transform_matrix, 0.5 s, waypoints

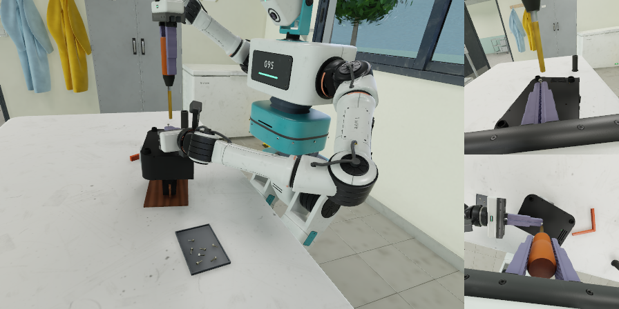R 447 -56 1150, -1 0 -100, 0 -100 0, 36. L 455 -44 974, 0 -98 -18, -100 0 0, 2. Base. Camera 676 717 1257, -46 -79 -41, -88 48 6
right matrix: 1.000 0.003 -0.006 0.447 0.003 -1.000 0.001 -0.056 -0.006 -0.001 -1.000 1.150; gripper: 0.036
left matrix: 0.002 -1.000 0.005 0.455 -0.182 -0.005 -0.983 -0.044 0.983 0.001 -0.182 0.974; gripper: 0.002
base: 0.000 0.000 0.000

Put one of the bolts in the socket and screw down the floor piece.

right matrix: 1.000 0.024 -0.007 0.454 0.024 -1.000 0.001 -0.055 -0.007 -0.001 -1.000 1.136; gripper: 0.000
left matrix: 0.002 -1.000 0.004 0.455 -0.182 -0.005 -0.983 -0.044 0.983 0.001 -0.182 0.975; gripper: 0.000
